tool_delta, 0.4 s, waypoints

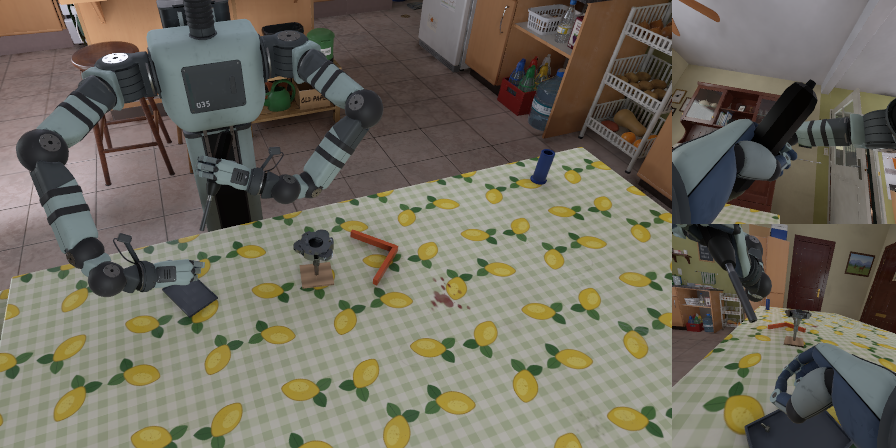R -322 824 747, 20 69 70, 98 -18 -10, 0, tips 15 36 89, 16 44 91, 6 38 52, -8 36 47. L -304 642 908, -89 7 46, 39 65 65, 0, tips 12 -47 98, 18 -44 104, 3 -42 103, -11 -42 103. Base. Camera 882, 1 68 74, 100 -1 0

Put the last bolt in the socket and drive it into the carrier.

R499503501500500500500t500502498i501497498m500500500r499500500 L501501496500500500500t510496499i499508497m500501500r500501499 B540595500
